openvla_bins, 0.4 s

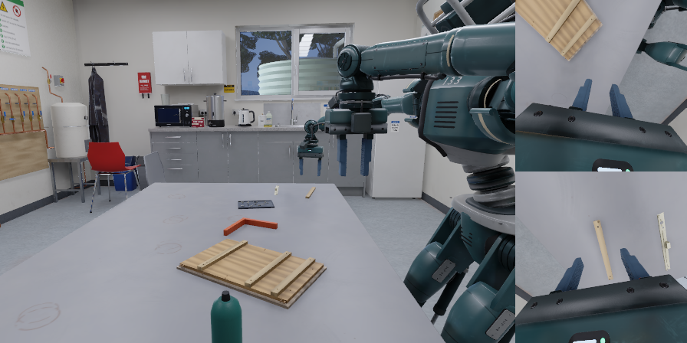R 239 6 1518, 1 98 19, -95 -6 32, 68. L 194 -4 675, 1 98 18, 100 -2 2, 34. Base. Camera 404, -1 -98 -19

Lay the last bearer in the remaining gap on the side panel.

134 153 156 128 127 128 72 128 128 128 128 128 128 78 128 128 128
